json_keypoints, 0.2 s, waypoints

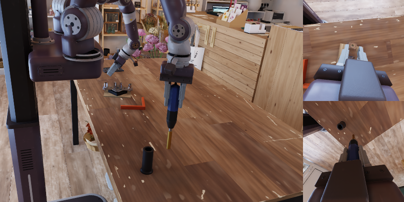R 300 -404 1071, 0 0 -100, 86 -50 0, 33. L 312 432 891, -55 19 -81, 32 95 0, 29. Base. Camera -85 -1119 1426, 36 84 -40, 93 -37 7
{"right": {"points": [299.4, -404.5, 1191.3, 276.9, -390.9, 1071.3, 322.3, -417.3, 1071.3]}, "left": {"points": [378.1, 409.4, 987.8, 319.4, 455.1, 890.5, 303.7, 408.4, 890.5]}, "base": [0.0, 0.0, 0.000]}

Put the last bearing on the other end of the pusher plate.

{"right": {"points": [299.4, -405.4, 1192.2, 281.6, -394.3, 1072.3, 317.8, -414.8, 1072.2]}, "left": {"points": [378.5, 408.2, 987.7, 319.3, 454.7, 891.0, 304.0, 407.9, 890.4]}, "base": [-2.9, 38.4, -0.001]}
